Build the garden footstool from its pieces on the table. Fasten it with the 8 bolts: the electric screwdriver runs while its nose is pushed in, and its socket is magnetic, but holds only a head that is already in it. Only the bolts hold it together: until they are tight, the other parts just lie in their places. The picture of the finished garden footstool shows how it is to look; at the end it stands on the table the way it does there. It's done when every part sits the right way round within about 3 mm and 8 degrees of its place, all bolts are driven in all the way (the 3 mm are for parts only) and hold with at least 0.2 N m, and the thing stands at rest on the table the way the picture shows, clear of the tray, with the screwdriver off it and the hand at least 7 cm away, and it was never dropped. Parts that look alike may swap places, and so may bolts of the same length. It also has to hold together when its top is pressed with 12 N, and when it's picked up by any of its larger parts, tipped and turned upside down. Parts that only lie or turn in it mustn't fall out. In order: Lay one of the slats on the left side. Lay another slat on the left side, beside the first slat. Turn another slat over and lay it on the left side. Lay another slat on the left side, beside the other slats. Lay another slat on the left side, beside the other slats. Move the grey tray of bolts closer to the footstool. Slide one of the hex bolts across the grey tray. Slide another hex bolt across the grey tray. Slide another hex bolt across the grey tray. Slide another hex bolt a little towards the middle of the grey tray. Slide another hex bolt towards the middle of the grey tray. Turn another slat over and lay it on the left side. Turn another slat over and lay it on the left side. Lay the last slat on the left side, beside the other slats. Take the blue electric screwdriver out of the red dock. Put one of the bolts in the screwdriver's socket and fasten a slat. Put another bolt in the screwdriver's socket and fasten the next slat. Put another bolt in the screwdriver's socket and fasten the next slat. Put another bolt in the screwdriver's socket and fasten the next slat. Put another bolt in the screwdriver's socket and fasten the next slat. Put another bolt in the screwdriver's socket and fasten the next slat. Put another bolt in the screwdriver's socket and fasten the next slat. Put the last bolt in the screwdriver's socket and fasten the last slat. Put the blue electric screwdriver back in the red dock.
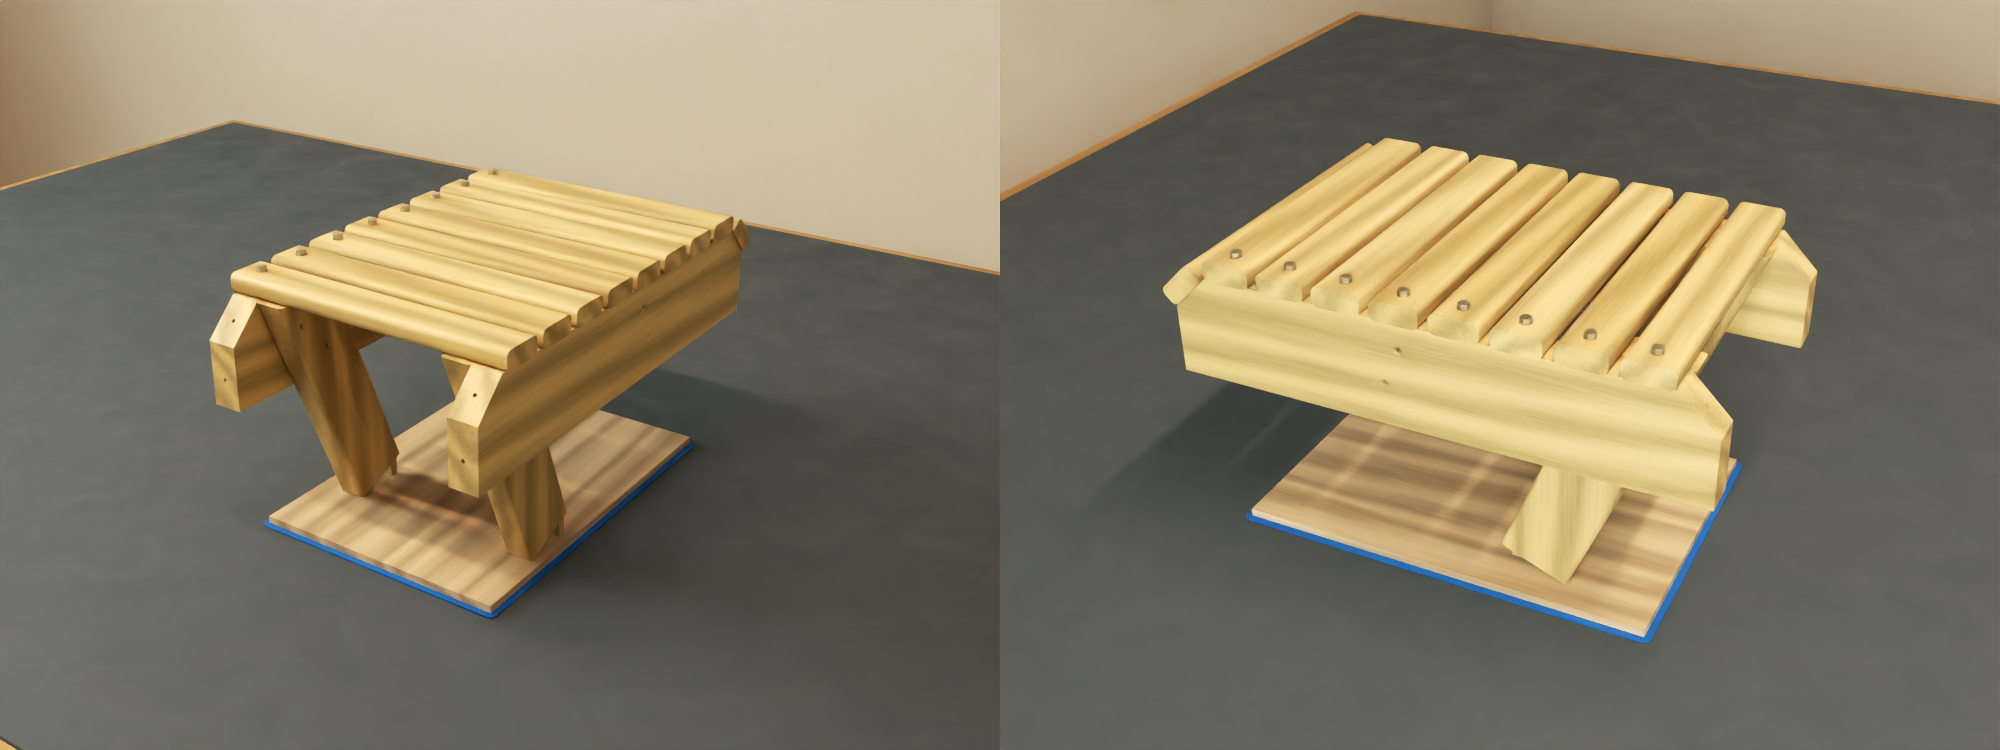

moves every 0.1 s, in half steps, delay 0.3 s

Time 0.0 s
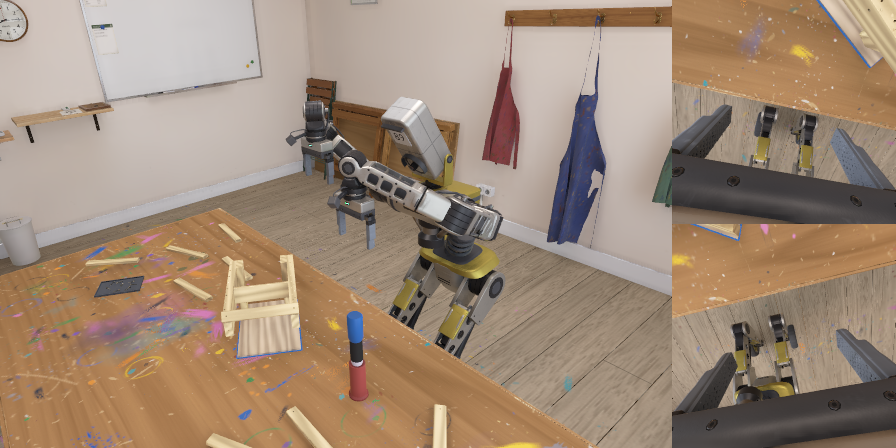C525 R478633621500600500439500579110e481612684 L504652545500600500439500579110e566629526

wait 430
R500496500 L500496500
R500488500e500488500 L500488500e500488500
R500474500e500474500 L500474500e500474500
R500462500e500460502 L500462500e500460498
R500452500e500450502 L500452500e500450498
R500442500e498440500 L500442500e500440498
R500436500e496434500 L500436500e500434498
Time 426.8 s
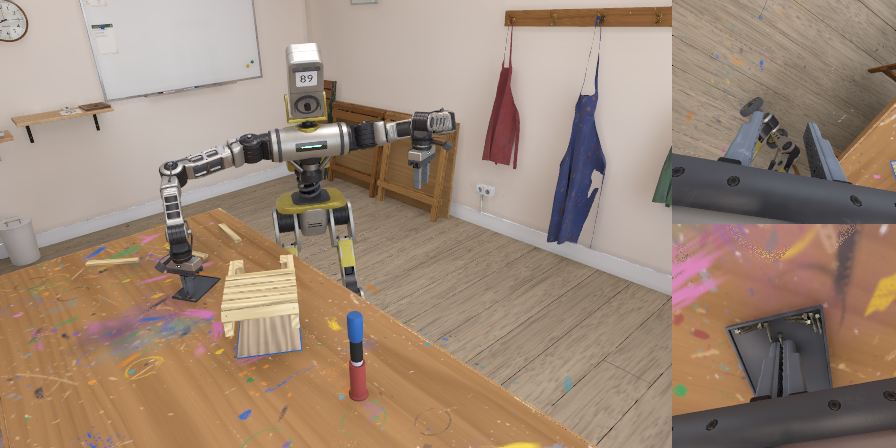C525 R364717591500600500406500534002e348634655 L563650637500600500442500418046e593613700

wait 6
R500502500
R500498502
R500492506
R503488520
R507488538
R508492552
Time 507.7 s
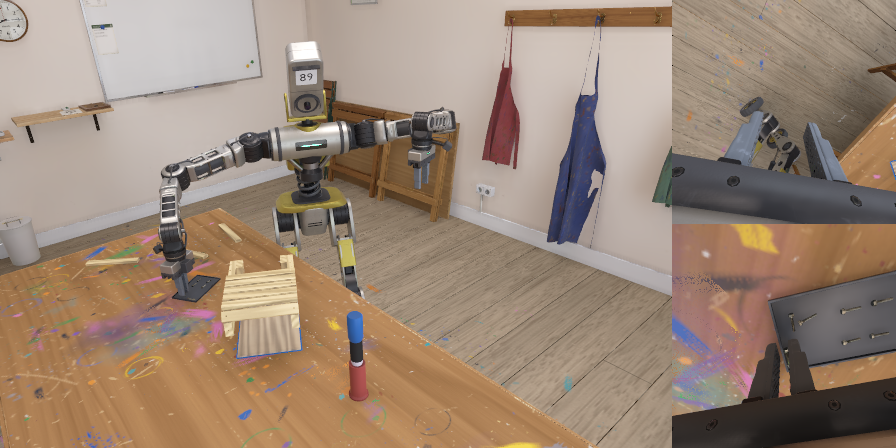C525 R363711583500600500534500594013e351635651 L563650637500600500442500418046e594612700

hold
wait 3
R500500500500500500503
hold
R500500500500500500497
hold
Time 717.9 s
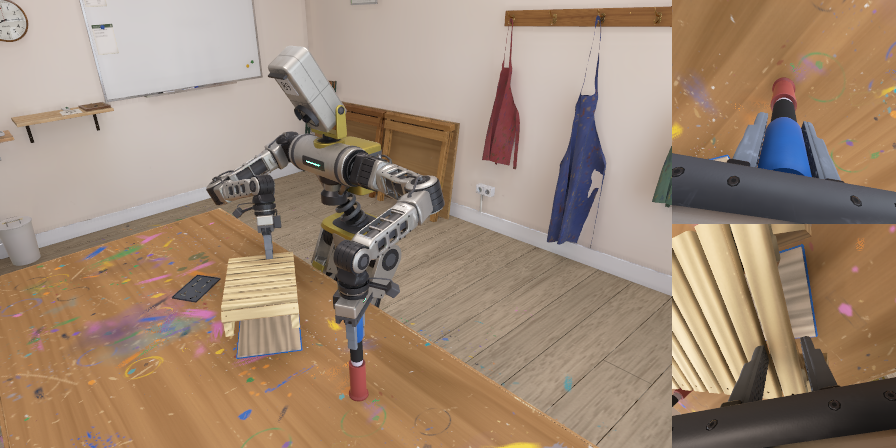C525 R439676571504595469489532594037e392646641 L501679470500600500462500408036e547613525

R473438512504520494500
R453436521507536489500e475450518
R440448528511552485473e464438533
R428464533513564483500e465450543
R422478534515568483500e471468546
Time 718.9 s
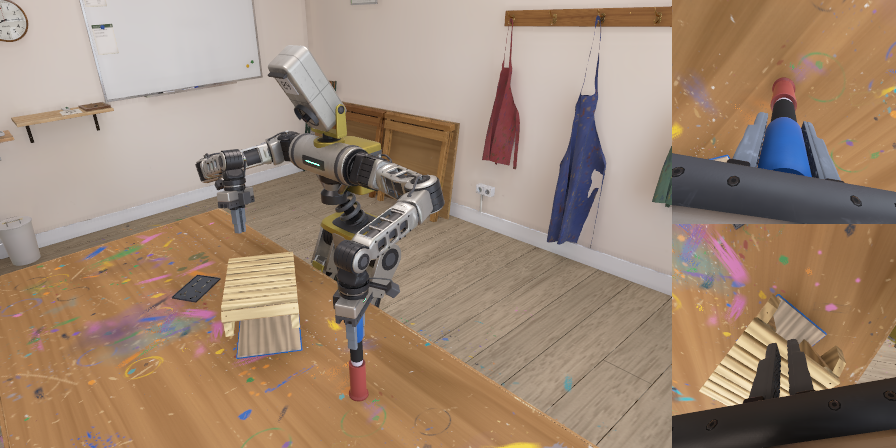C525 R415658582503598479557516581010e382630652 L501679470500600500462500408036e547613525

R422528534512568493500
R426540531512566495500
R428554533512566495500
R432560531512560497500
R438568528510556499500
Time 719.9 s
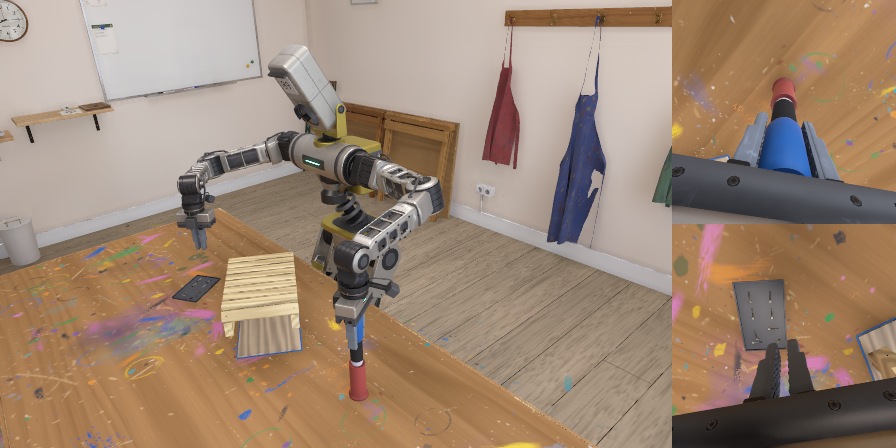C525 R378682599500600499598499480010e377633671 L501679470500600500462500408036e547614525

R498568502
R500546500
R500528500500500500500
R500514500
hold
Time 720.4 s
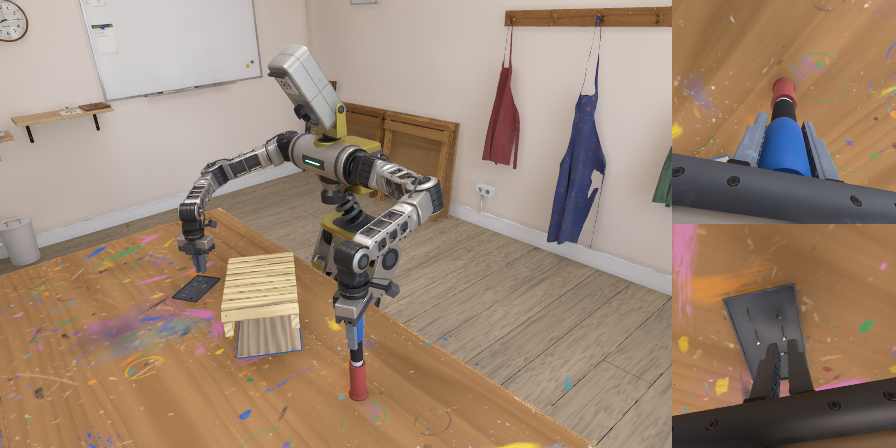C525 R375704601500600500595500469010e379642673 L501679470500600500462500408036e547614525

hold
hold
hold
hold
R500500500
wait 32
R500502500
R500506502
R500516504
R498526504500502500500
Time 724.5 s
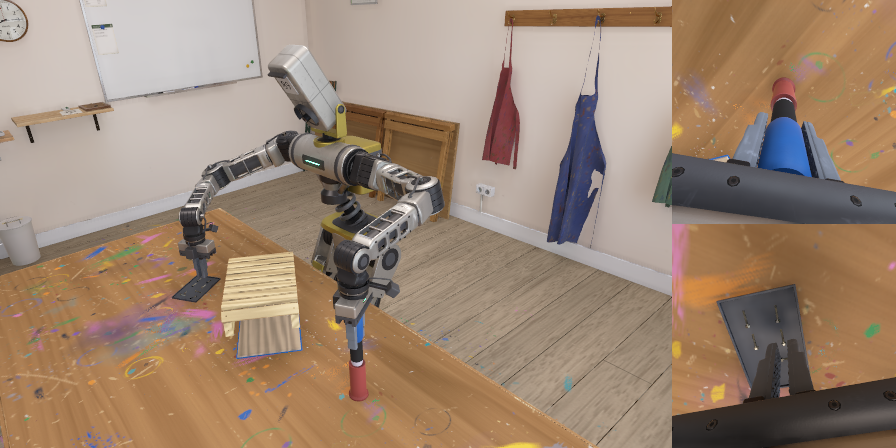C525 R375707601500600500595500469010e380644672 L501679470500600500462500408036e547614525

R498530502
R500532502500502500500
R500530500
R498526500
R500518500
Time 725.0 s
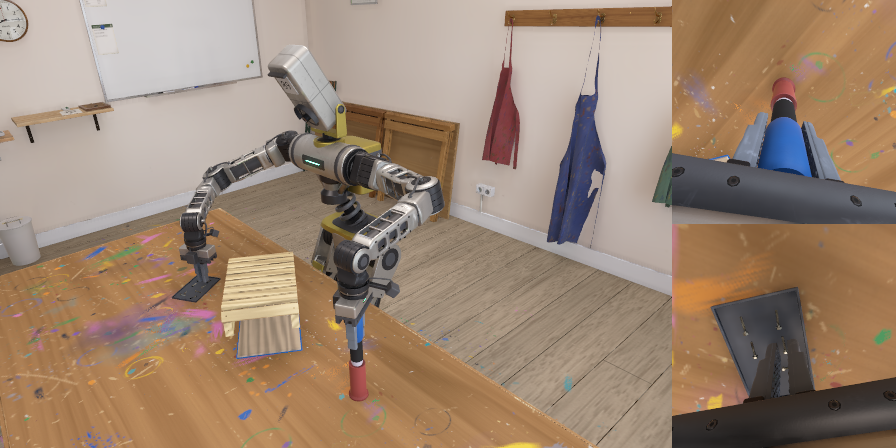C525 R374712601500600500595500468010e381646672 L501679470500600500462500408036e547614525

R500512502
hold
hold
R500504502500500500497
hold
hold
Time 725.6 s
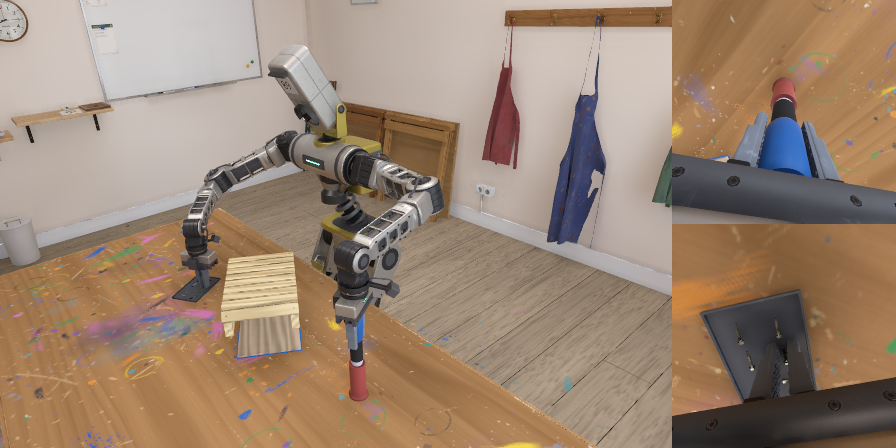C525 R374717602500600500595500467010e382648672 L501679470500600500462500408036e547614525

hold
hold
hold
R498504500500500500497
hold
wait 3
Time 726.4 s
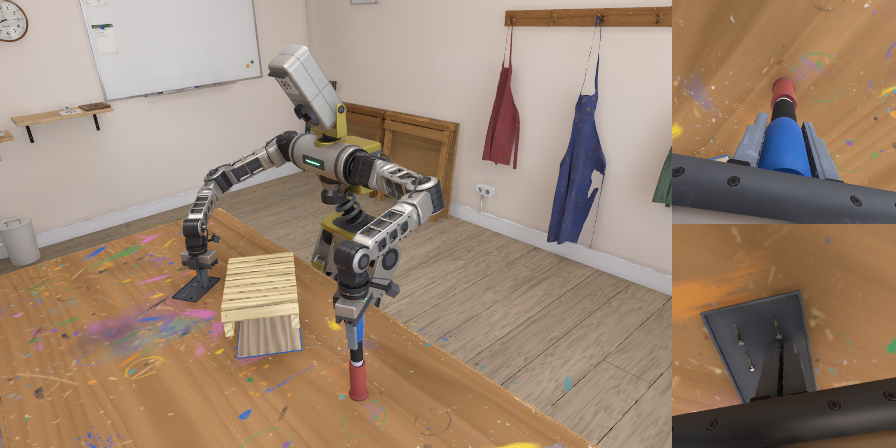C525 R374717602500600500595500467002e382648672 L501679470500600500462500408036e547614525

R500504502500500500508
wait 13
R500502500 L500498500
R500490500 L500486500
R502474498496498498500 L500468500
R509452489477490494500 L500438498
R517442485461482489500 L500414498
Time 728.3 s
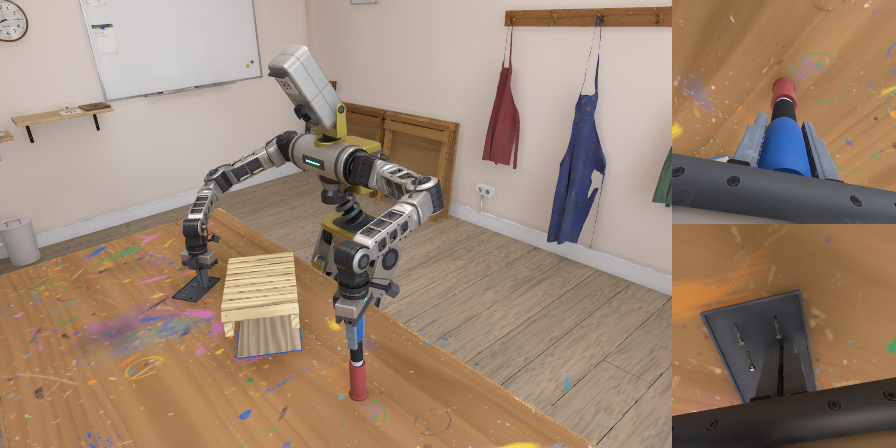C525 R374717602500600500595500467002e382648672 L501679470500600500462500408036e547614525

R525448480447476486500 L498400500
R528460476439472484500 L496396504
R530468474435472487500 L494394506
R530470476433474491500 L489392511500498500500e482460503
R531472478431476495500 L478394524500496500500
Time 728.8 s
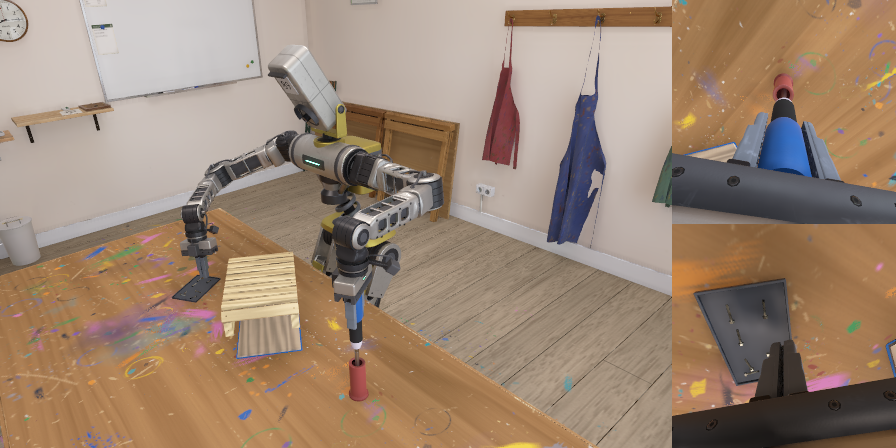C525 R378706598508597475597487480002e380646684 L501662470500600500462500408036e547611525

R529472478432478497500 L465400539500494500500
R528474476430482499500 L452416552500494500500
R528476476430484501500 L440432560500492500500
R528478476432488503500 L433446569500490500500
R526480476438492502500 L431456573500490500500e476468504
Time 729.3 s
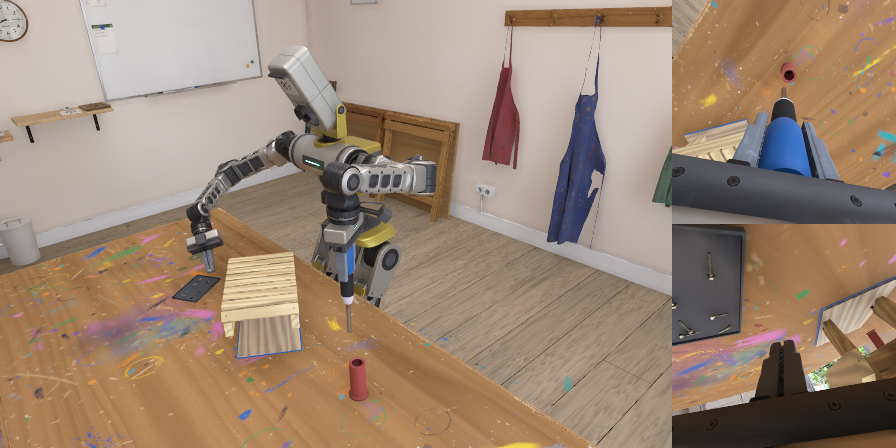C525 R386698592527565429596478516002e386653701 L496634475500600500464500407036e543601526

R522484476448496504500 L433468575500490500500
R520488475458498503500 L433474577500490500500
R516494477474498502500 L429478579500490500500
R511498481 L423478580500490500500e459468509
R505500490 L423482580502488500500
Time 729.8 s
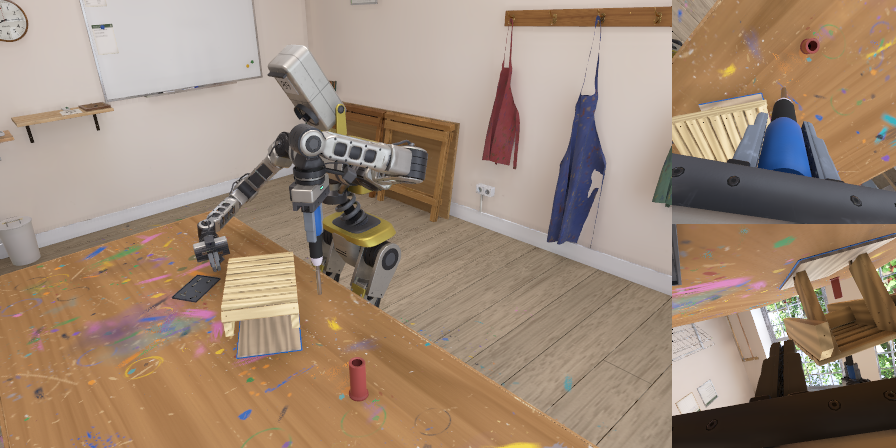C525 R393692586534517407594495534002e401671703 L479620493500600499472500404036e537593526

L423486580502488502500
L423492580500490502500
L424494582500490500500e443470516
R500500500 L424496582500490500500
R500500500498500500500 L423498580500490500500
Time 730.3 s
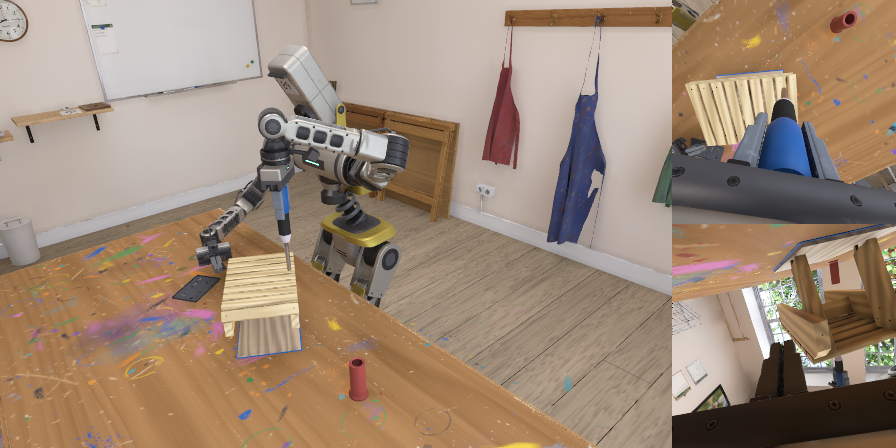C525 R395691582535506406594499535002e405677699 L459616514500600500482500402036e525586528

L425502579500488500500
L428506581500488502500e434478531
L426508583500490502500
L424510582500490500500
R500500500 L424516582500490500500
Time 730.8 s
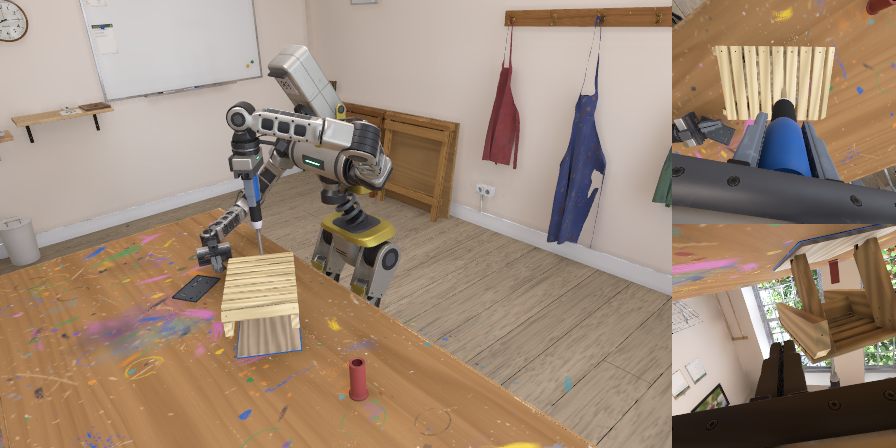C525 R395691582535506406594500535002e405677698 L439616536501600500492500400036e508579533

L428520581500490502500
L429524579500490502500e429498549
L429528577500490500500
L429536577500490500500
L433544575500490502500
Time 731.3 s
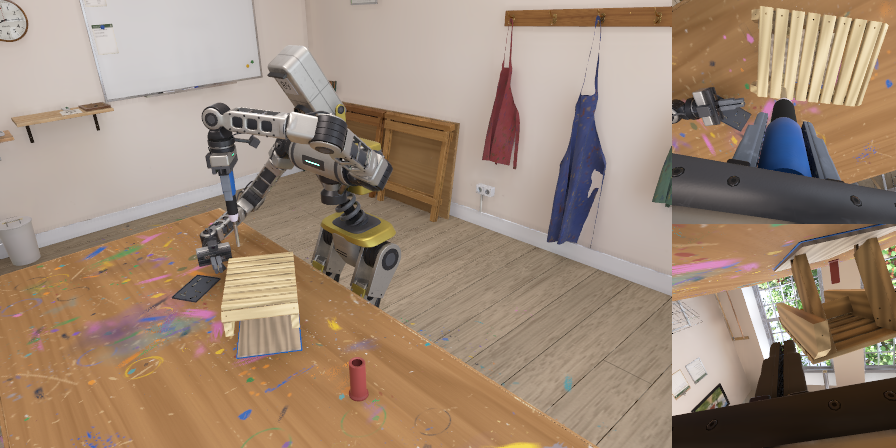C525 R395691582535506406594500535002e405677698 L419620558500600500502500400036e488577544

L442554564500490502500
L453564549500492500500
L470566530500496500500
L485558517
L496538506
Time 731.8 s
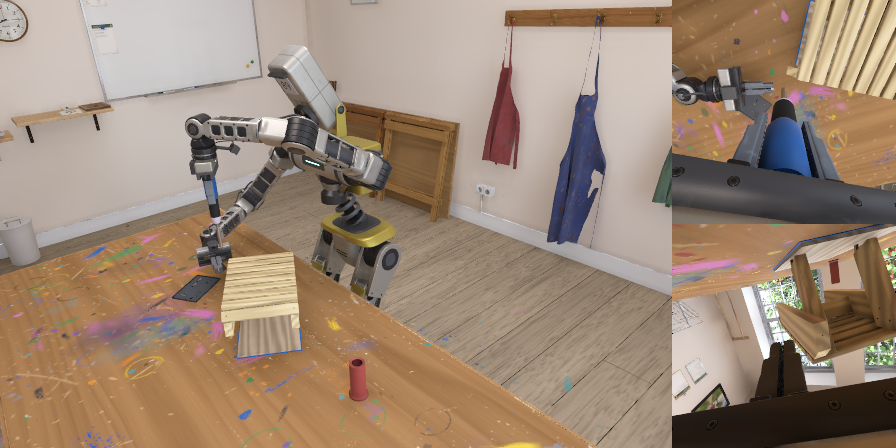C525 R395691582535506406594500535002e405677698 L401631578500600500511500401036e470581558

L500520502
L500508498
hold
hold
hold
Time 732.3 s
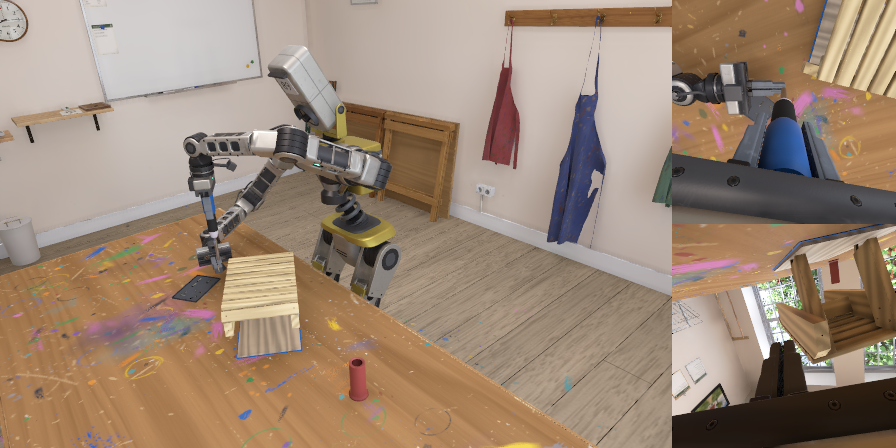C525 R395691582535506406594500535002e405677698 L396644583500600500513500401036e464587559

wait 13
L498500500
L496506498
L494516498
L496516498
L498512498
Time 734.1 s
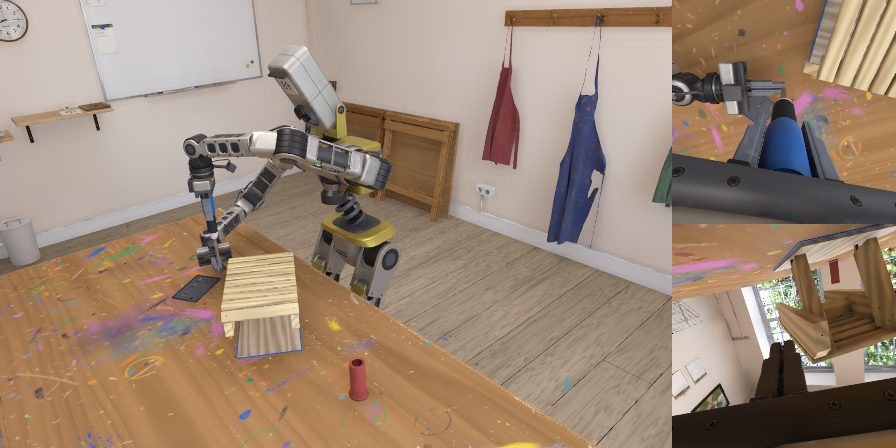C525 R395691582535506406594500535002e405677698 L396645582500600500513500401036e464587559

L500508500
L500508500
L500508502
L500508500
L500510500
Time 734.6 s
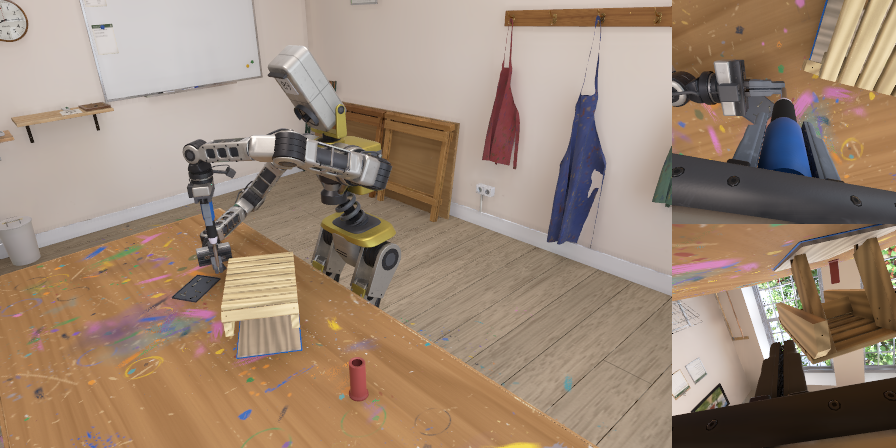C525 R395691582535506406594500535002e405677698 L395649582500600500513500401036e463589559

L498512498
L500512498
L502508498
L504506500e504494500
hold
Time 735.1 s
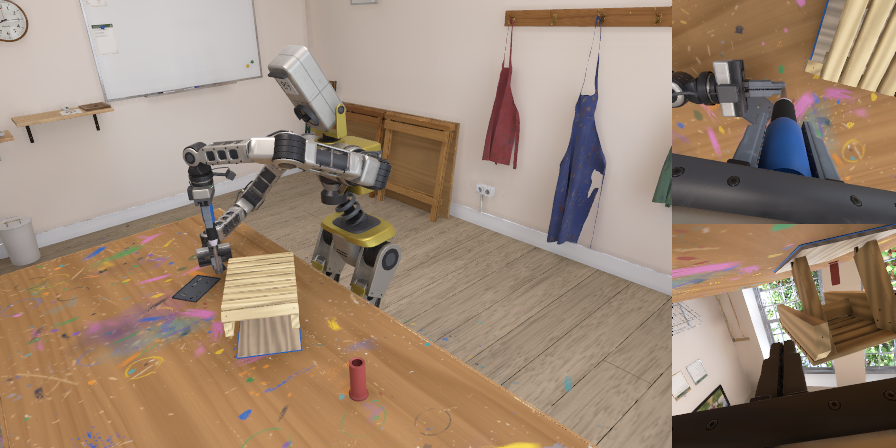C525 R395692582535506406594500535002e405677698 L395651582501600500513500401036e463590559

L502504504
L500504504
hold
L498504502
L498502500
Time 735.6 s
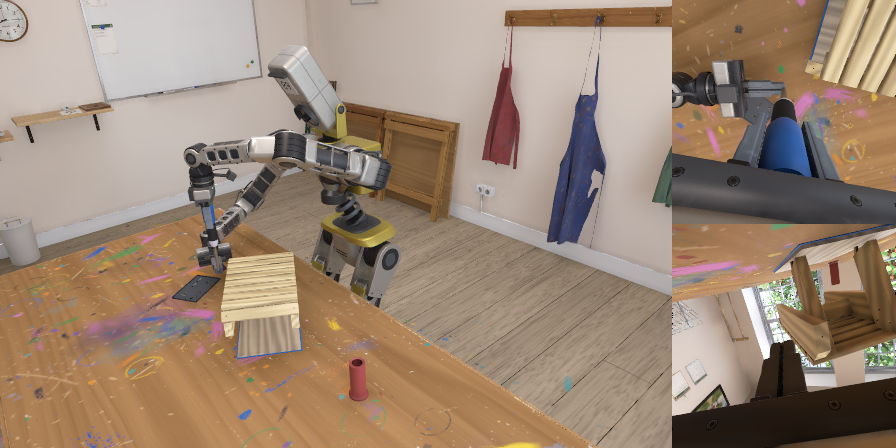C525 R395692582535506406594500535002e405677698 L395651582500600500513500401036e463589559

L500500500
L502498500
L502496500
L500498500
hold
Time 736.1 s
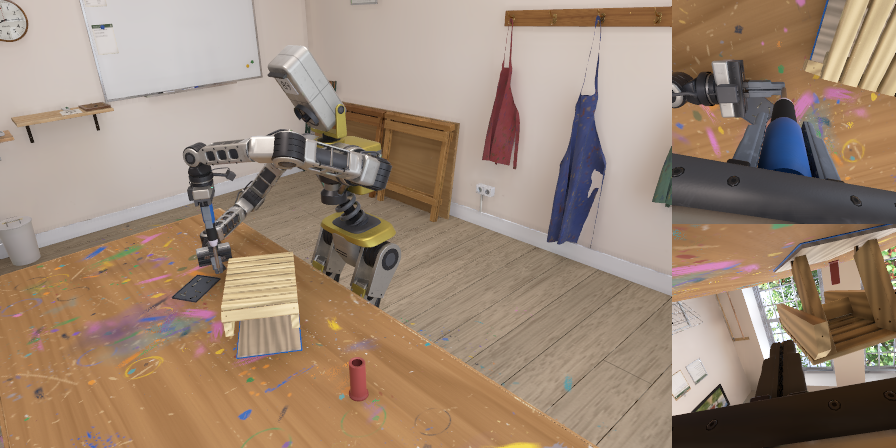C525 R395691582535506406594499535002e405677698 L395651582501600500513500401036e463589559

L500500500
hold
hold
hold
hold
hold
hold
hold
hold
hold
hold
hold
hold
hold
hold
hold
hold
hold
hold
hold
hold
hold
L500498500
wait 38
R500500500500500500514
R500500500500500500508
hold
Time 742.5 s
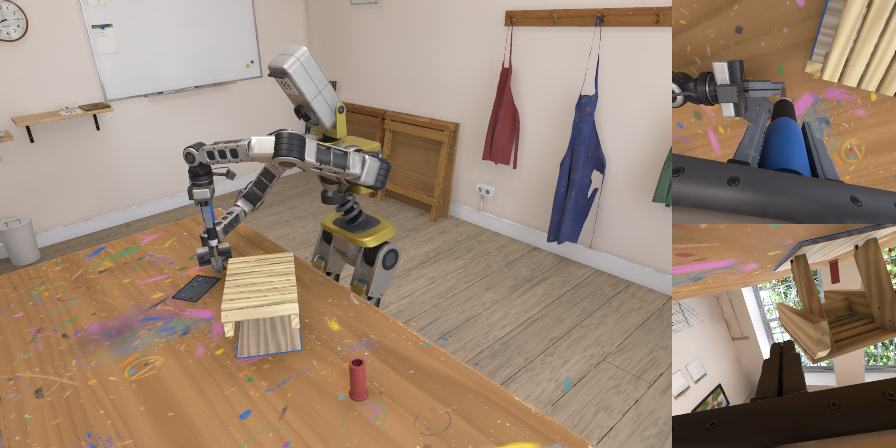C525 R395691582535506406594500535002e405677698 L395651582501600500513500401036e463589559

hold
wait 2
R498500504 L500494500
R493498515504500502500 L500482500
R484500523512500501500 L500464500
R472504524530500502500 L504440498
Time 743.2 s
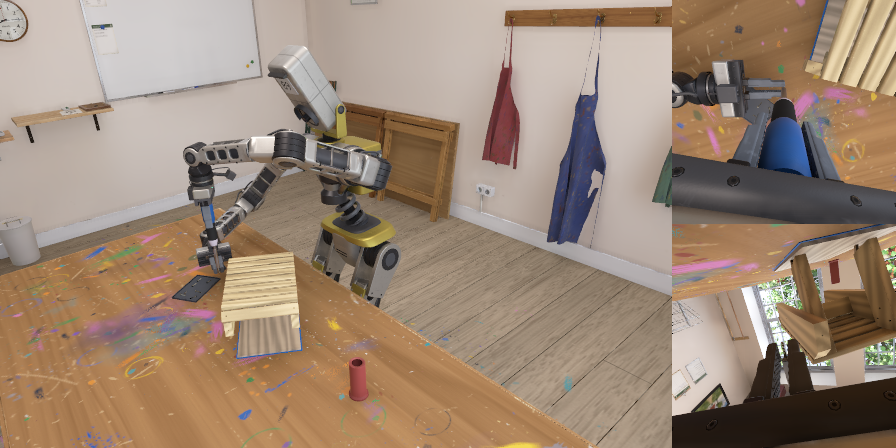C525 R395691582535506406594499535010e405677698 L395651582500600500513500401036e463589559

R460508523548502505500 L513422491
R453510521559504506500 L524410476
R453514519565506505500 L537412463
R451514516567510507500 L549420450
R451514514565512509500 L558434442
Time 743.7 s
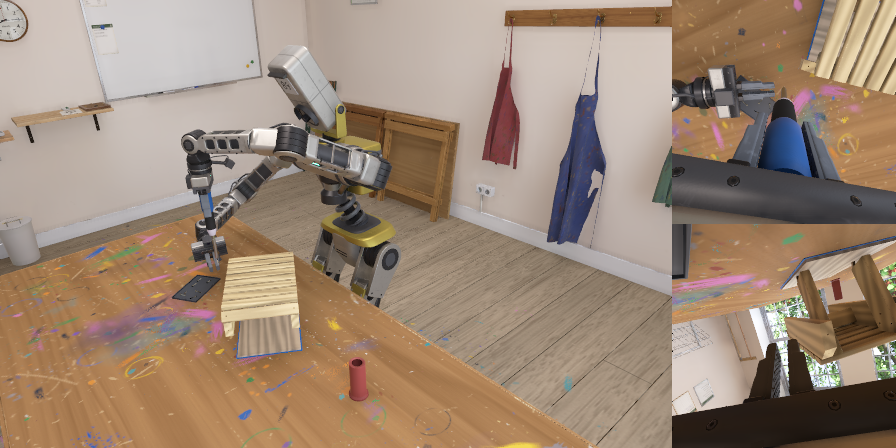C525 R389692586534526410594494534010e396667703 L396639581500600500513500401036e465585560

R453514513565514509500 L564446435
R453516511565514511500 L567458431e569478457
R453516509565516513500 L569466427
R455518509563518514500 L571472425
R457518509559518516500 L573480425
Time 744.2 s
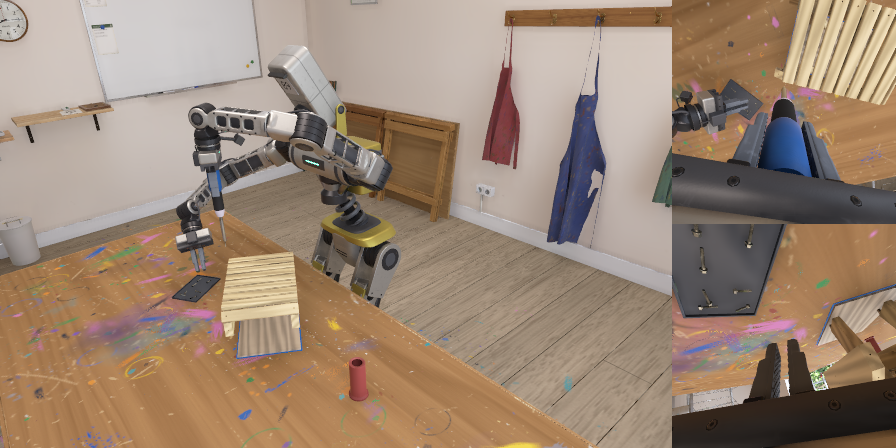C525 R377696591523575438597485519010e382648694 L409620568500600500513500401036e479576551

R461520509553514516500 L573488427
R469524508543512513500 L573492425e572506465
R478528506531510510500 L573496423
R488526503517504507500 L571500425
R496518498506502504500 L569508427
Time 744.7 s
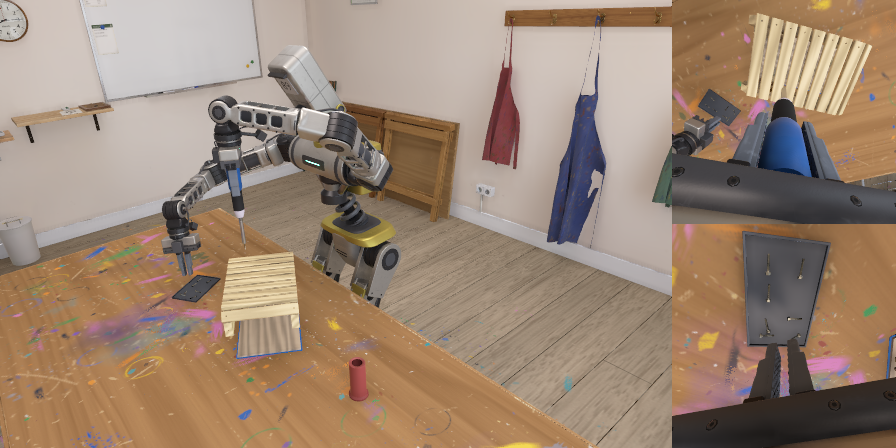C525 R364701593505599485600494498010e379640671 L429614548500600500513500401036e498575540

L571514427
R502502500500500500500 L569520427e565526479
L565530433
L556538444
L541544461
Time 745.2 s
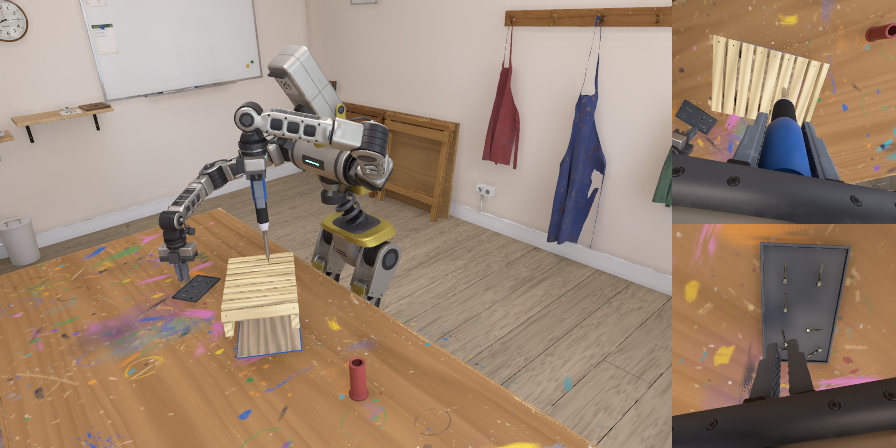C525 R361706594500600500600500492010e381640663 L448616527500600500513500401036e517581531

L527542478
L511532491
L504518498
hold
hold
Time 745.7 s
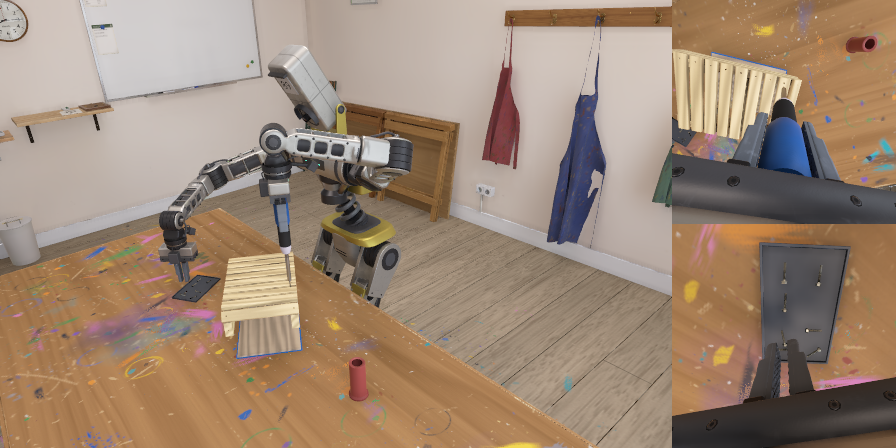C525 R361706594500600500600500493010e380640663 L461626514500600500513500401036e529589527

hold
hold
hold
hold
hold
hold
